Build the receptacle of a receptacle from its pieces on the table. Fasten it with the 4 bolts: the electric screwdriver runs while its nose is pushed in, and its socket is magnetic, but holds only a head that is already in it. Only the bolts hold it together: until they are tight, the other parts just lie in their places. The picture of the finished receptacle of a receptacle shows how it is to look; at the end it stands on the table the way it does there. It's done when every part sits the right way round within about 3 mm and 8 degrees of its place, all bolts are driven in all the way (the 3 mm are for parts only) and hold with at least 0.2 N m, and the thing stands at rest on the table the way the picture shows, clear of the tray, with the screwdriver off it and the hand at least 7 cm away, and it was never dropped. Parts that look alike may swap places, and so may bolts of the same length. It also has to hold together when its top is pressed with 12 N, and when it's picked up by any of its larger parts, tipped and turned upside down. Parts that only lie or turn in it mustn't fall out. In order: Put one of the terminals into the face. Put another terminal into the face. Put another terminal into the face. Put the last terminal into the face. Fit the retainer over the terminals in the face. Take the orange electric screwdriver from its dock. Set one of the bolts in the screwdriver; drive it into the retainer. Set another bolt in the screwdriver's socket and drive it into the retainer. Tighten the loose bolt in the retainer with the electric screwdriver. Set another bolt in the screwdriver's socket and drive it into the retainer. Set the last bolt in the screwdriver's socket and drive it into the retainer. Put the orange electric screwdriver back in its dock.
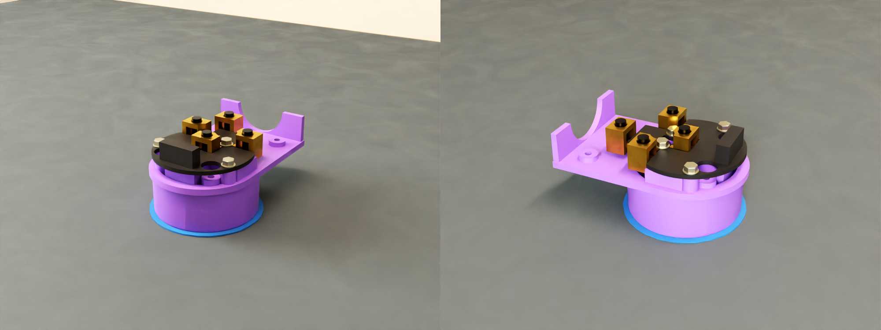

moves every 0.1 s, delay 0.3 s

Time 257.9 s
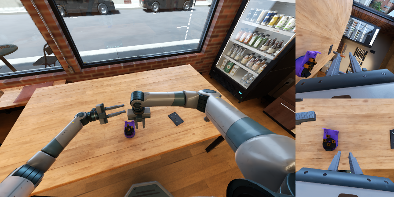C546 R489666345501600499599499510033e571595338 L461651373593508537488414549035e376630266

B510428504
B510428504
B510430504
B510433504
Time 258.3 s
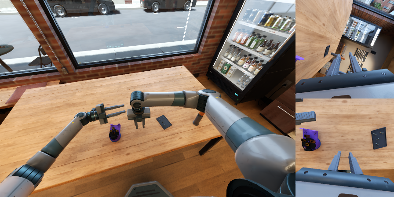C546 R488666344501600499599500510033e569595338 L460651373593508537488414549035e375630266

B509438504
B508444503
B507451503
B506459502
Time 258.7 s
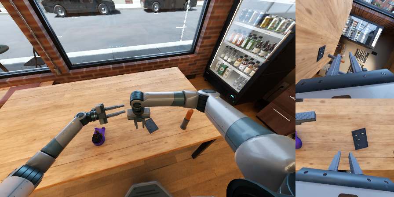C546 R488665344500600499599500510033e569595338 L460651373592509537488414549035e375630266

B505467502
B503476501
B502486501
hold
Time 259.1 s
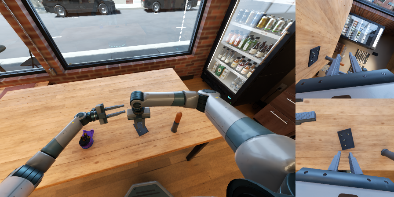C546 R487665344500600499599500510033e570595338 L460651373592509537488414549035e376630266

hold
hold
hold
hold
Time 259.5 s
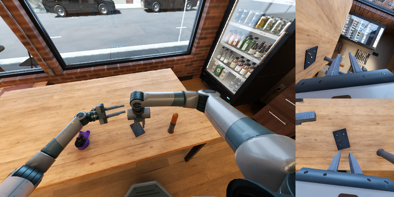C546 R487665344500600499599500510033e572595339 L460651373592509537488414549035e378630266

hold
hold
hold
hold
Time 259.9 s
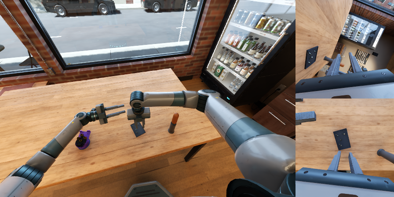C546 R488666344501600499599500510033e572595339 L460651373593508537488414549035e378630266

hold
hold
hold
hold
hold
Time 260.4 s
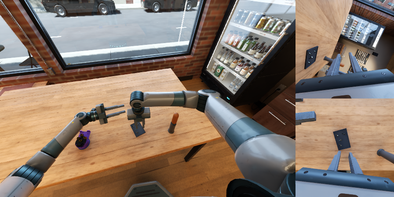C546 R488666344501600499599500510033e572595339 L460651373593508537488414549035e378630266

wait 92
R504498500
R509495502
R519491506 L503496498500500501500
R531485511 L509490497500500504500
R544479517 L519482494499501510503
R553474521 L533471491498501516500
R556473523 L543465489497501521506
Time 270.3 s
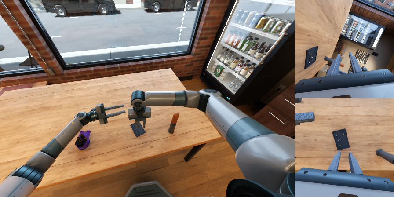C546 R490664345500600499599500510033e575595339 L460651373592509537488414549035e378630266

R554474522 L549462487497502524500
R551476520 L550463487497502524500
R551475521 L551465486496503526500
R553474523 L554468485496504527505e516451566
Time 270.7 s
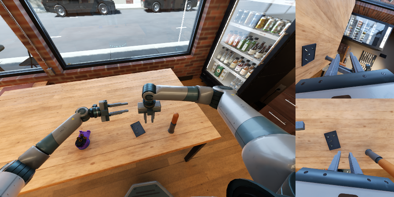C546 R505657351500600499600500510033e589588338 L469644371591523536501414551041e371622270

R556473524 L555472485495504529500
R558472525 L556477485495504530500
R560472524 L556481486495504530500
R560471525 L557484485495505530504
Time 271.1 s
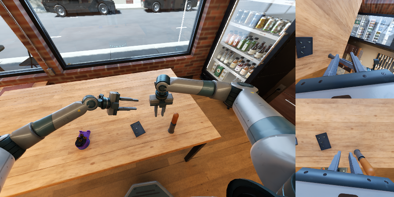C546 R522650358500600499599500510033e603582334 L485632367582548532527420553046e367602289

R560470526501500500500 L558488484494506530500
R559471525 L559492483493507530503
R559471526 L560496483492507530500
R558470525 L559500483492507530500
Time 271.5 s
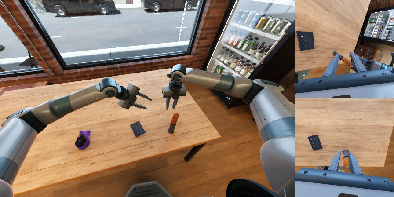C546 R541641367500600499599500510033e617574329 L504626362563574525553436555050e385591312

R557470525 L559507483492508529500
R556469525 L557514483491508528504
R554472523 L551516484492507525500
R550474521e512484491 L542514485493506521500
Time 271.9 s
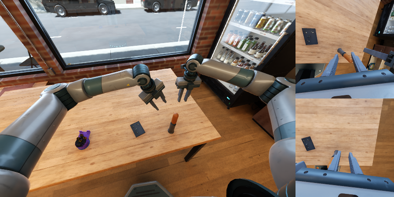C546 R560632375500600499599500510033e627568322 L523625357536592514575463555053e417576330

R540478517 L529510489496504514500
R529483511 L516506493498503508500
R516489506 L506503496499501504500
hold
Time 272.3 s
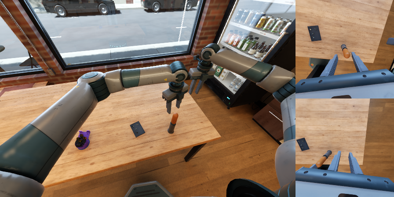C546 R578623383499600499599501510033e632562318 L540630352508600502586492550057e451567333

hold
hold
hold
hold
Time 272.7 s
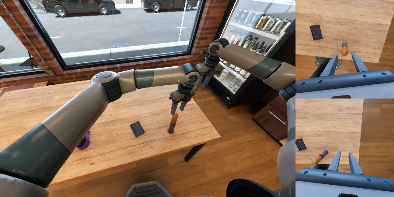C546 R585619386500600499599500510033e634560317 L544632350500600500588500548057e461566332

hold
hold
hold
R499498499
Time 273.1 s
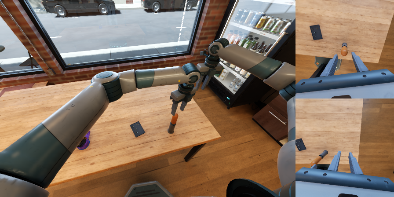C546 R586619386500600500600500510033e634560316 L545632350500600500588500548057e461566332

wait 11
L499501499
L499505498
L498514498
L498523498
L497532499
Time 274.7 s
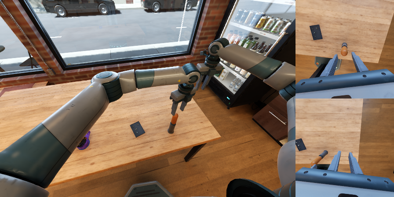C546 R586619386500600500600500510033e634560316 L545632350500600500588500548057e461566332

L497539499
L498541500
L499540499
L500534498501500499500
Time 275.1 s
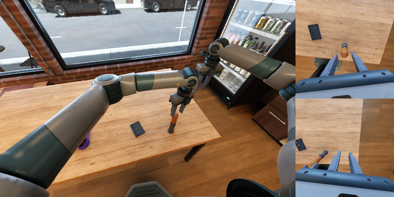C546 R586619386500600500600500510033e634560316 L544639350500600500588500548057e461570331

L499526498
L499517499
L499510499
hold
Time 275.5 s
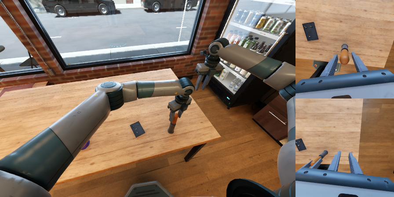C546 R586619386500600500600500510033e634560316 L544652350500600500588500548057e462577330

hold
hold
L499499499500500500460
L499499499500500500460
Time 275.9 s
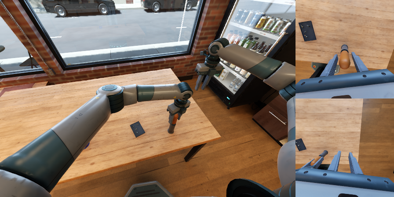C546 R586619386500600500600500510033e634560316 L544657350500600500588500548057e462580329

L499499499500500500460
L500499499500500500490
L500499499500500500490
L500499499500500500490
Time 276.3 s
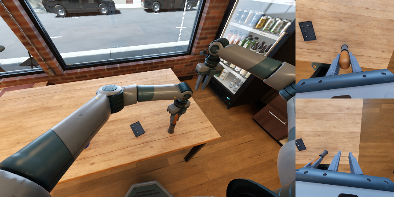C546 R586619386500600500600500510033e634560317 L544657350500600500588500548035e462580329

hold
hold
hold
hold
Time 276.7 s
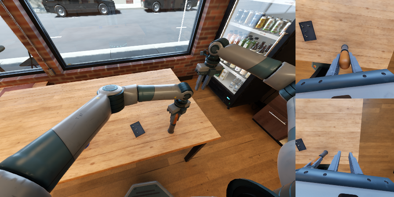C546 R586619386500600500600500510033e634560317 L544657350500600500588500548035e462580329

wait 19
L500498499
L500496499
L500491499
L500483500
L499472500
L498462499
R497499497 L498453499
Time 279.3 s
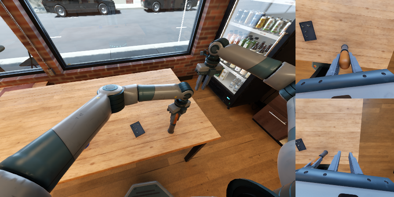C546 R586619386500600500600500510033e634560316 L544656350500600500588500548035e463579329

R493502496500502500500 L499447499e499475506
R486506494500504500503 L497445498
R477510491500506500500e493506506 L494445497
R469514489500508500494 L485451495
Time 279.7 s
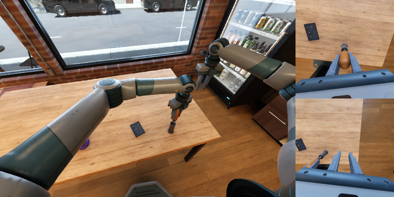C546 R586619386500600500600500510033e634560316 L544644350500600500588500548035e461574330

R464517486500509500500 L472463493
R461520485500511500500 L458477489
R459520485500511500500 L445488486
R458520485500512500497 L436495484e437507503
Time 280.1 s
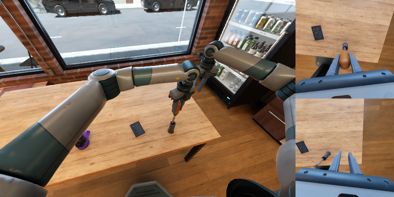C546 R578622384500600500600500503029e632561318 L542627350500600500588500548035e459564333

R457520485500511500500e481514514 L431499483
R457519486500511500500 L429500483
R458518485500511500500 L430500484
R458519485500512500497 L431501484
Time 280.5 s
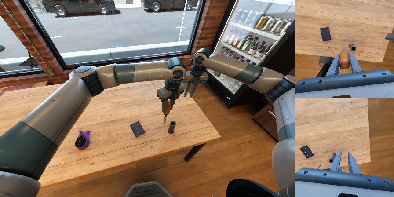C546 R566629379500600500600500490026e628565321 L525623346501600501588499548035e443562335

R458519484500512500507 L432502484
R457519485500512500500 L432502484
R456520484500511500500 L432502483500500500500
R456520484501511500497 L432502483
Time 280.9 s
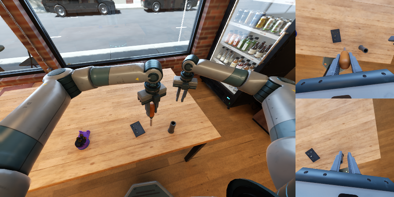C546 R552635375500600499597500477023e622569325 L503624342500600501588499548035e421564333

R457519484501511500500 L432502483
R457519485500511500500 L431501483
R457519486500511501500 L431500483
R457520487500512501497 L430500484
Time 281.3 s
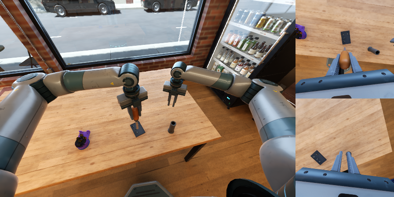C546 R539642371501600500594499465020e614575330 L481625337501600501588499548035e400565327

R458520486500512500507 L429501483
R458519486500512500500 L429502483
R458519486501511500500e464516509 L428502483
R458520486501511500497 L429501483
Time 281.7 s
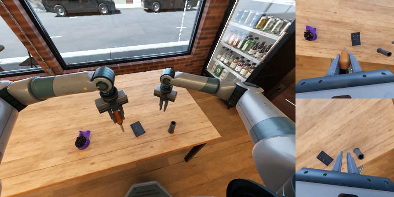C546 R525649367500600500588500453017e605581334 L459625332501600501588499548035e378565316

R459521486501511500507 L430500484
R459522485500511500500 L431499485e455491438
R459522485500512501500 L432499485
R459521484500511501497 L437500485
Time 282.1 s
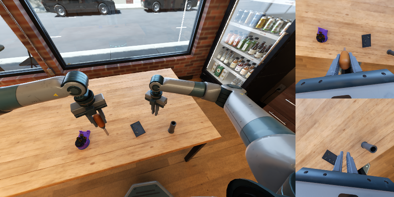C546 R511656363501600500582499442014e594587337 L436626328501600501588499548035e359564298

R459520485500512501500 L447500486
R460521485500511500500 L461500489
R461521487501512500500 L476498493
R462520487501511500500 L489498496
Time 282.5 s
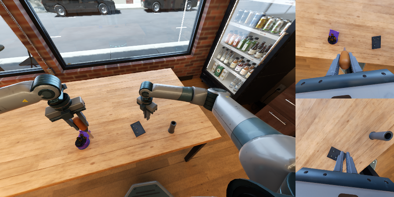C546 R498663359500600500573499432011e582593338 L414627324501600501588499548035e345561277

R464518488501510501500
R469515489500509501503
R476512490500507500500
R484507493500505500495
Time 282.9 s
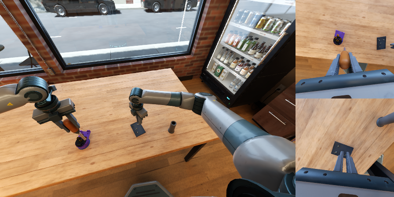C546 R485670355501600500564499423011e569599337 L405627322501600501588499548035e340560267

hold
hold
hold
hold
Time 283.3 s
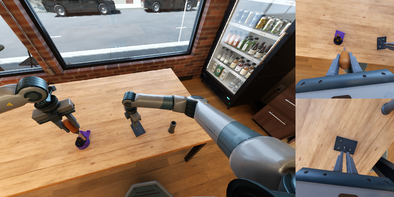C546 R477674352501600499558499418009e560603336 L405627322500600501588499548035e340560267

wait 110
R501500500500501501500
R502502504500506503500
R503506510499512507500
R504511519497521511500
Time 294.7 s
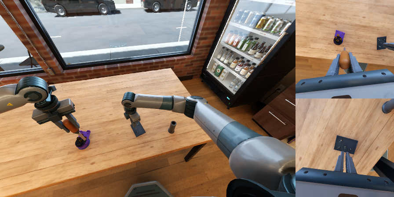C546 R476674352501600500557499418009e560603336 L405627322500600501588499548035e340560267

R505515525495527515500
R506519527493528515500
R505521523494525514500
R504523515496517509500
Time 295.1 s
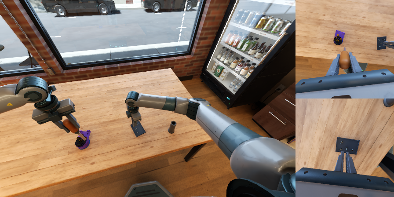C546 R477676356493600498544502410009e563605334 L405627322500600501588499548035e340560267

R502523507498510506500
R501521502
R501518500
R501512500
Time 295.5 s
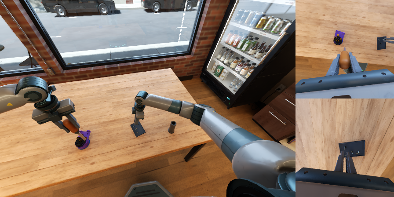C546 R478684363478597495520500402009e569612330 L405627322500600501588499548035e340560267

R502507500
hold
R502501499500500500503
R501499499500500500503
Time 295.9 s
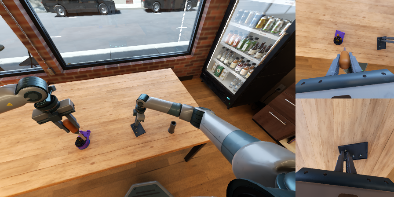C546 R478689363476597496517500402009e570615327 L405627322500600501588499548035e340560267

R501499499500500500496
R501499499
hold
R503499498501500497500
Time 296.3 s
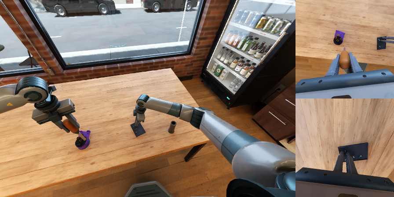C546 R478690363476597496517500402005e569615327 L405627322500600501588499548035e340560267

R504500497501500494500
R503500497502500488500
R502501497503500484500
R500501498504500483500
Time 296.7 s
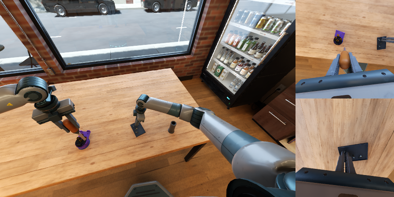C546 R479690363478597496517500402005e569615327 L405627322500600501588499548035e340560267

R501502498503500485500
R501501500502500490500
hold
hold
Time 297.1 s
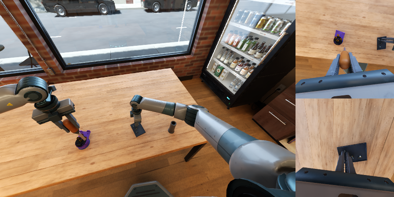C546 R479691363494600499517500402005e562613329 L405627322500600501588499548035e340560267

R502500500501500500495
hold
hold
R501500499500500500500
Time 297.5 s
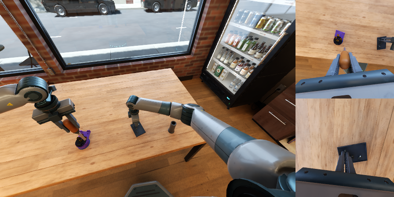C546 R479691363501600500518500402005e557612331 L405627322500600501588499548035e340560267

hold
hold
hold
hold
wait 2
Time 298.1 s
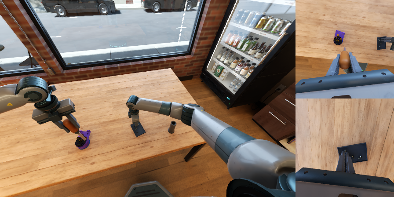C546 R479691363501600500518500402003e557612331 L405627322500600501588499548035e340560267

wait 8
R501497498 L503499497
R501493498e499494503 L506500493
R500484498500499501500 L510502490
R499474498501497502500 L513503488
R493470494503491504500 L511503490
R485471489505484507500
R475478483509475512500
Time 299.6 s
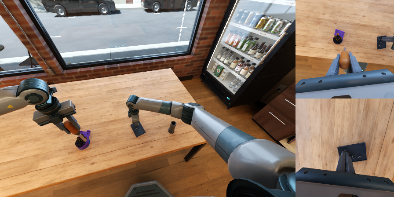C546 R479689363500600500518500402003e557611331 L407628320500600501588499548035e340560267

R466485477513466515500 L502498498
R460490473518460517500
R457492470522457518500
R456492469525457517500
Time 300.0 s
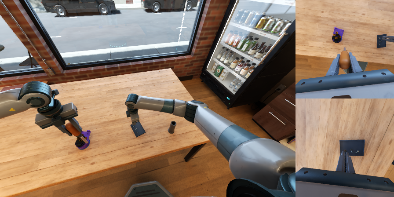C546 R473681360491599507536509407003e561608333 L409629318500600501588499548035e340561268

R455492468528458516500
R456492468531459514500
R456493468533461513500
R456493468536463511500
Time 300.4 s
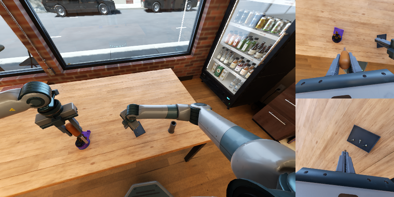C546 R459678351467592520569539439003e566611331 L409629318500600501588499548035e340561268

R455493468538465510500
R455493469541467509500
R456493470543470507500
R456493470545473506500
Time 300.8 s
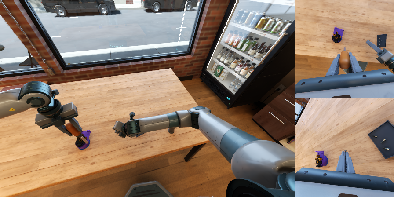C546 R444677341444576533579561492003e567615328 L409629318500600501588499548035e340561268

R456493470547476506500
R455493470549479505500
R456493470550482504500e467528470
R458493471547486504500
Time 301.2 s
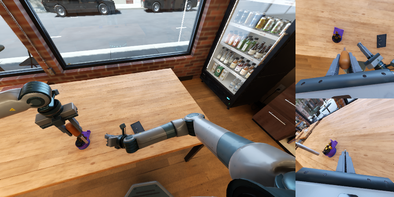C546 R429675332426553542568556548003e562622323 L409629318500600501588499548035e340561268

R463493474543489503500
R472494479533493503500
R481495485523495502500
R490496491513498501500
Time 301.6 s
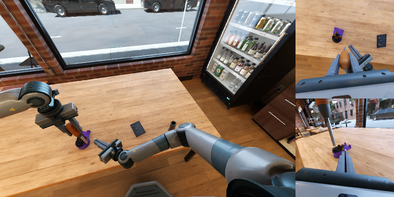C546 R415673323416525547553522582003e552631314 L409629318500600501588499548035e340561268

hold
R500498498
R501499499
hold
